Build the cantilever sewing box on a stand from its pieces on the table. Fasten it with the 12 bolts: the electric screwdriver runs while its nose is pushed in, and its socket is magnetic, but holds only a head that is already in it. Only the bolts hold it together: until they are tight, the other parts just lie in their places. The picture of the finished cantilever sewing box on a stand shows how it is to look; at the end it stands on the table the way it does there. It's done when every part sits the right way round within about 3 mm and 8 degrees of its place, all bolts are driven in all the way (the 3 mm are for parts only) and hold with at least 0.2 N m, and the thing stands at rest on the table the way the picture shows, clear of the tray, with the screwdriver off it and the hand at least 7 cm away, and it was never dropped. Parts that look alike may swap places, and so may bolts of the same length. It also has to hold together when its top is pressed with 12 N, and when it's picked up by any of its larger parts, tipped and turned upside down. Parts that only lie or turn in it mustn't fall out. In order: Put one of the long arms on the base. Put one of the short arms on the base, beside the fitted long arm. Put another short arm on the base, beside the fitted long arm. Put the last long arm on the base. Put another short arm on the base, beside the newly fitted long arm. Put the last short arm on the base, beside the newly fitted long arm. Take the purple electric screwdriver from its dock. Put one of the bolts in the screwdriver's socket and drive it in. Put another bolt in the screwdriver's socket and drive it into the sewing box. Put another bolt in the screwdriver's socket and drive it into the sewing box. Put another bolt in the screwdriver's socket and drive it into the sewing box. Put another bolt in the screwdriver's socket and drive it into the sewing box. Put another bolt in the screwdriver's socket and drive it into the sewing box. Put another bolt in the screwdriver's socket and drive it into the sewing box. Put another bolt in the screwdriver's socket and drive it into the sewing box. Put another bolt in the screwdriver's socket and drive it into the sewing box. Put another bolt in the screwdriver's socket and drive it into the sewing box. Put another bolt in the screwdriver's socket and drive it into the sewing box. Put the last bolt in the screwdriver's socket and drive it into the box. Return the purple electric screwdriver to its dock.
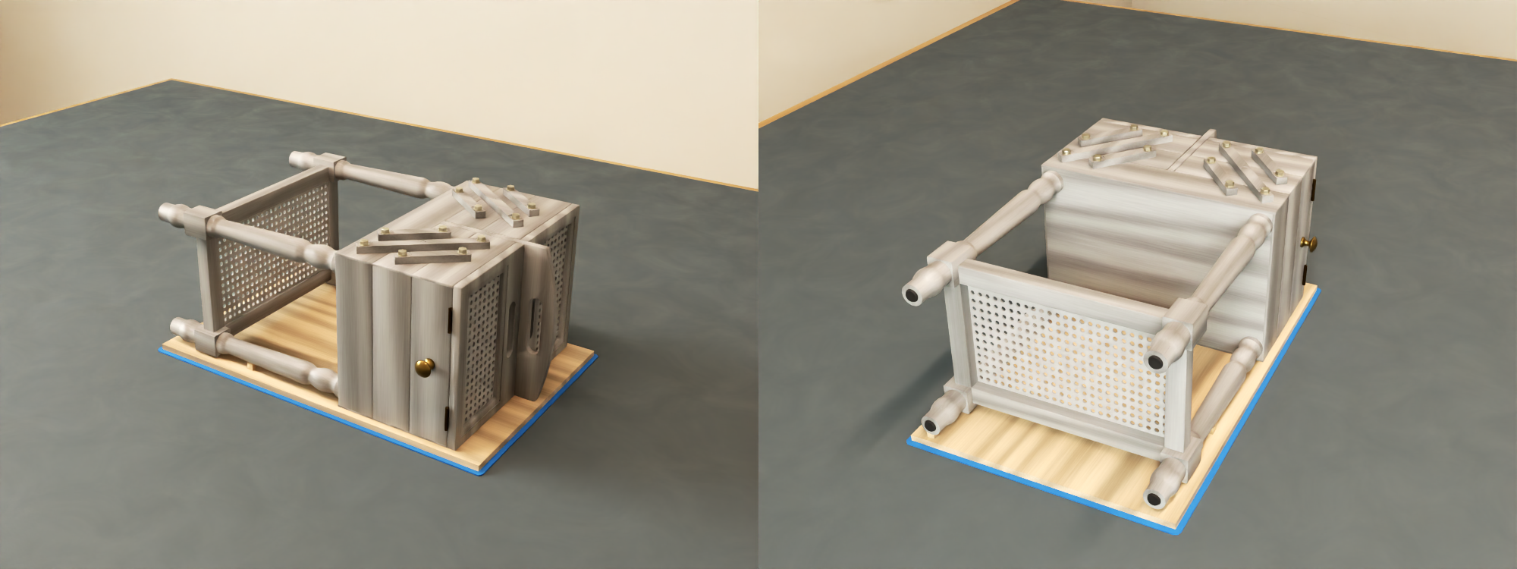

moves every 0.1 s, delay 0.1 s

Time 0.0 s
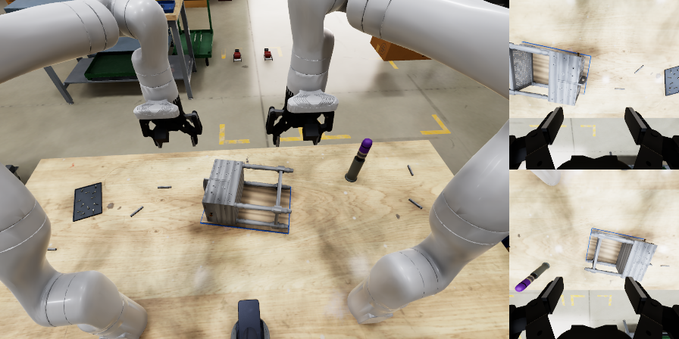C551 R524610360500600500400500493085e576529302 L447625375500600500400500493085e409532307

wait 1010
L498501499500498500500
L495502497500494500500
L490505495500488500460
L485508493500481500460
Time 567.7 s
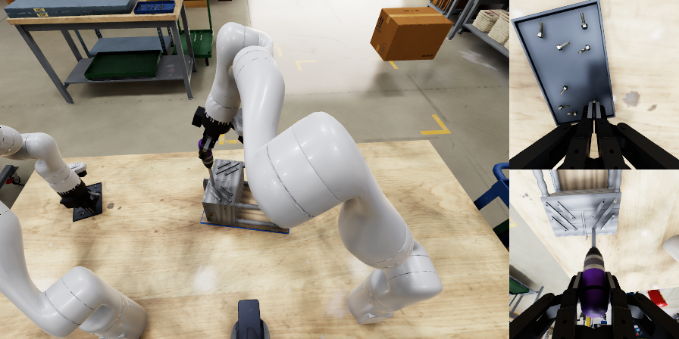C551 R465630373463593507482500402033e512551292 L352701369501600500598499518002e355557324

hold
hold
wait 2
R499503500 L501500500
R499502500 L501498500
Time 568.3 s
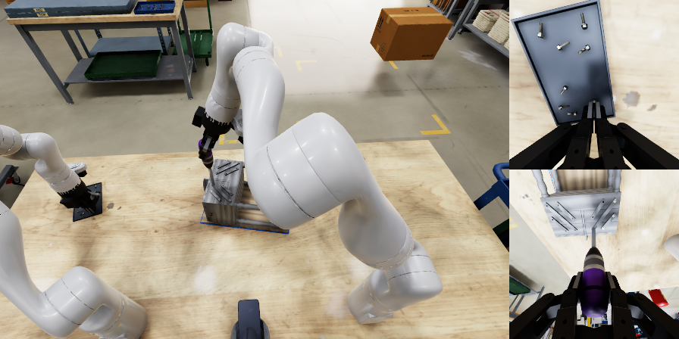C551 R465630373463593507481500402033e512551292 L352701369501600500598499518002e355557324

R500499500 L503493500500501500500
R500496499 L505486501500503499500
R500491499 L511482502500506497500
R500485499 L519480504501510494500e494496483
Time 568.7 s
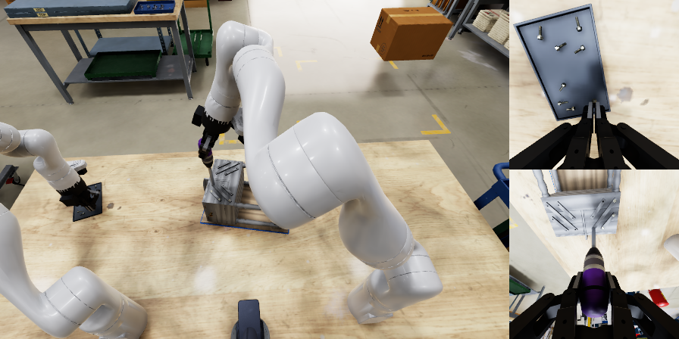C551 R465629373463593507481500402033e512551291 L353697369502600500599498515002e356555322

R500482499 L529479506502515492500
R500488500 L537479508503519490500
R500493500 L543481508503522488500
L545482507504523487500
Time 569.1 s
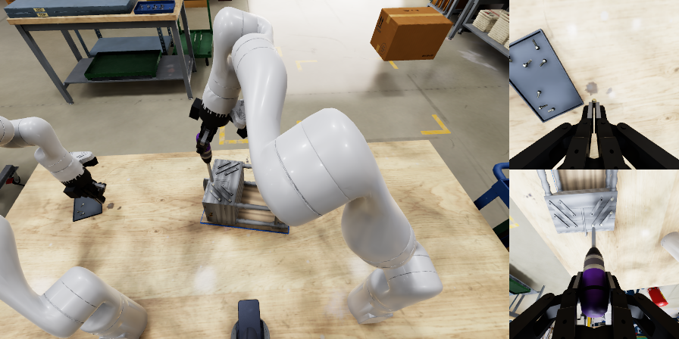C551 R465623373463593507481500402033e514550292 L367688372513599502599487491002e354554315

R500498500 L546483508506523486500e479513491
L547483509507522486500
L547483510508522487500
L546483510509522487500e478520500
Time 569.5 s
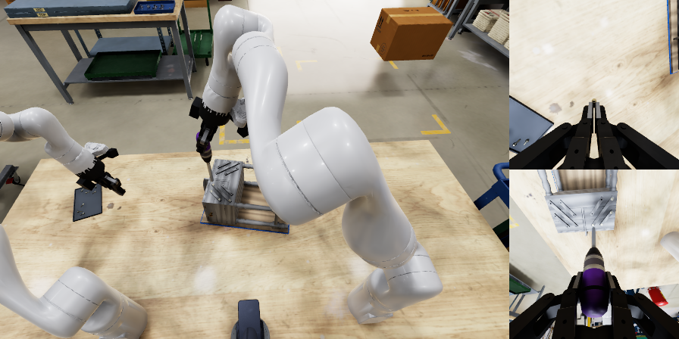C551 R465623373463593507481500402033e514550292 L386681375532595503586472458002e348557312

L544482509510522487500
L543482506511521487500
L544481506512520487500
L545483506513520487500
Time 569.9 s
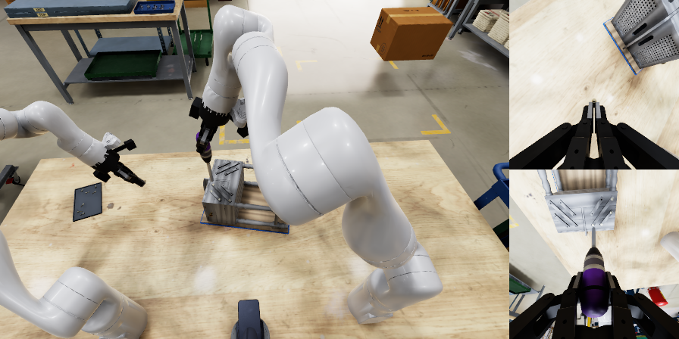C551 R465623373463593507481500402033e514550292 L405673379549587504562468429002e340565312

L545482508514520488500e480530511
L546481508515519488500
L545481508515518488500
L544481507516517488500
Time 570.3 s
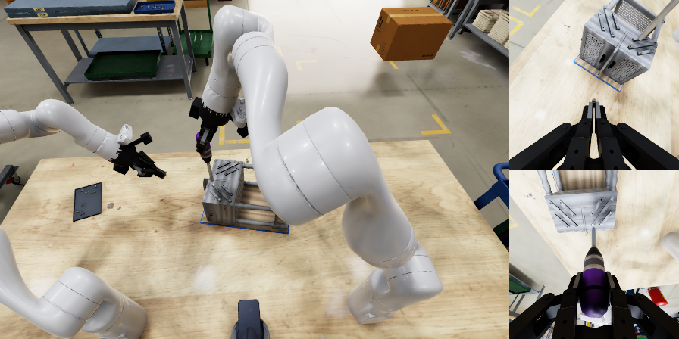C551 R465623373463593507481500402033e514550292 L424665382564576504533477409002e332576316

L540482507516515489500
L535484506514513490500
L526489504511509492500
L518493503507506495500
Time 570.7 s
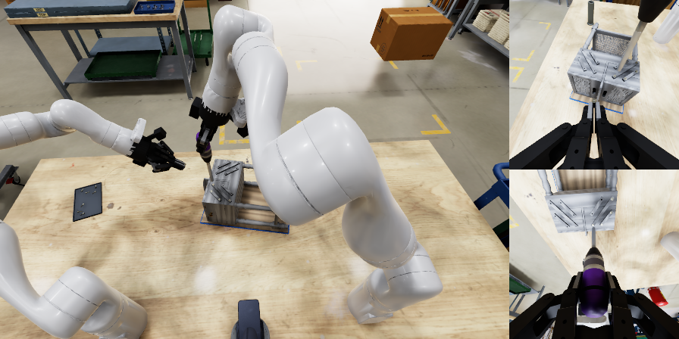C551 R465623373463593507481500402033e514550292 L440658385576565504511494401002e328588323

L510496502504503497500
L504498502
hold
hold
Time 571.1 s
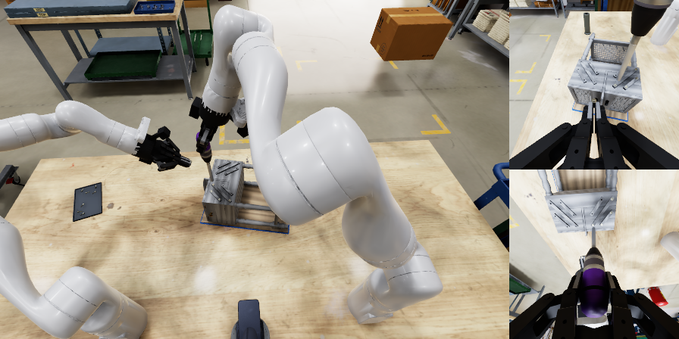C551 R465623373463593507481500402033e514550292 L444657386578562505507499400002e328592326

hold
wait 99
R501498502500499502500
R501496504501497504500
R503493509501493507500
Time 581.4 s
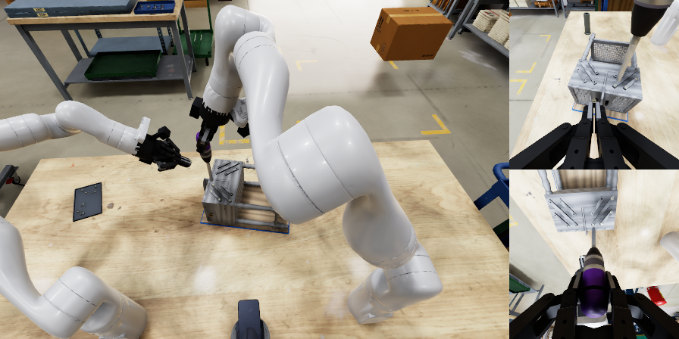C551 R465623373462592507482500402033e515549292 L444657386578562505507499400002e328592326

R503491511501488511500
R506488515501485514500e525486531
R506485516501484516500e534483537
R507485516502483517500e537485541
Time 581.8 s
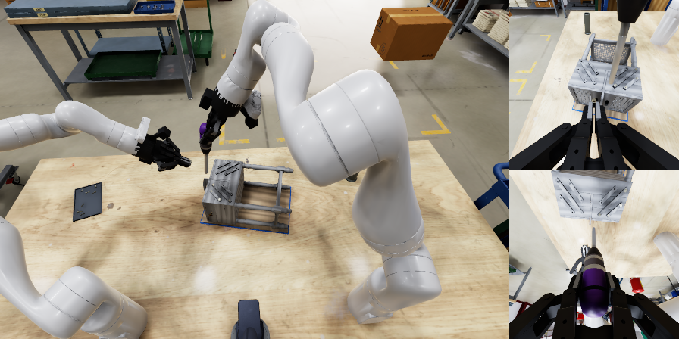C551 R467619379447585500500500400033e522545300 L444657386578562505507499400002e328592326

R506486516503484518500e533490540
R506489515503486517500e527496537
R503494512503489514500e520499531
R501498508503492511500
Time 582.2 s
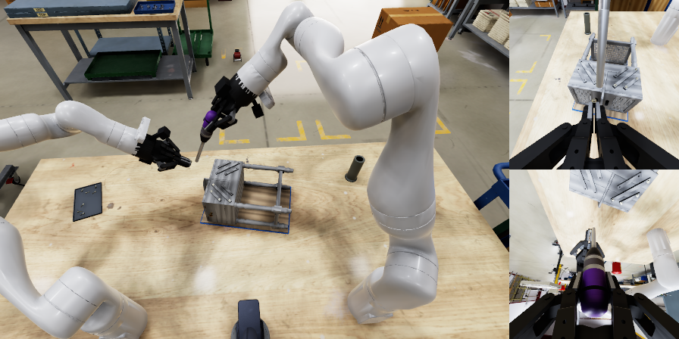C551 R469615385429570489522506403033e535541317 L444657386578562505507499400002e328592326

R498502504501495506500
R497504502
R498503500
R499501499
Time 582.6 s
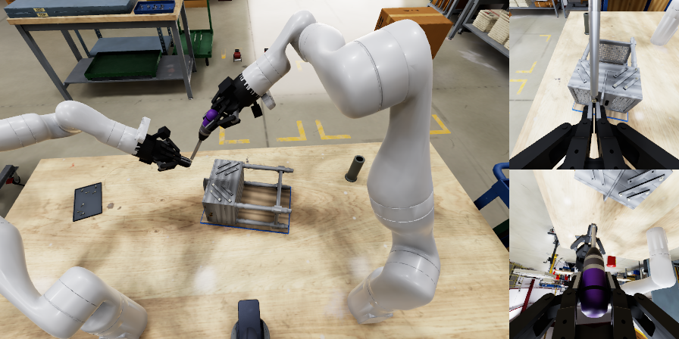C551 R469616387425565485527510404033e537542324 L444657386578562505507499400002e328592326

R500500499
hold
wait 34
R500500500
R500502500
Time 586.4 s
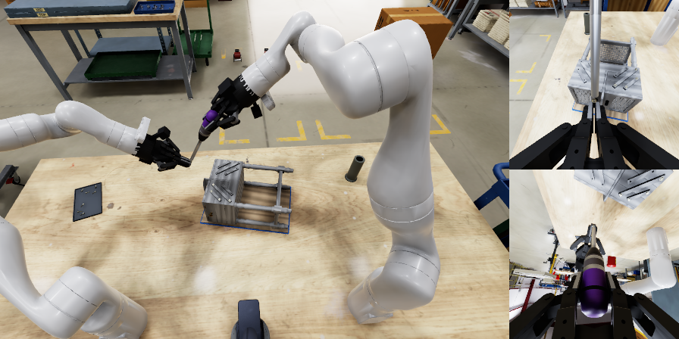C551 R469616387425565485527510404033e536542323 L444657386578562505507499400002e328592326

R500504500
R499505500
R499504500
R498504500
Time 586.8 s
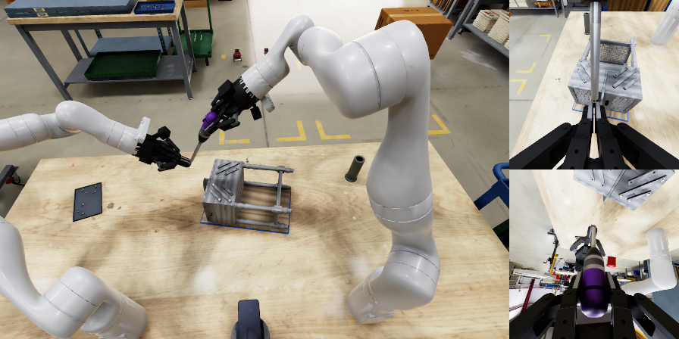C551 R468618387425565485527510404033e536543324 L444657386578562505507499400002e328592326

R498503500
R499502500
hold
L500499500
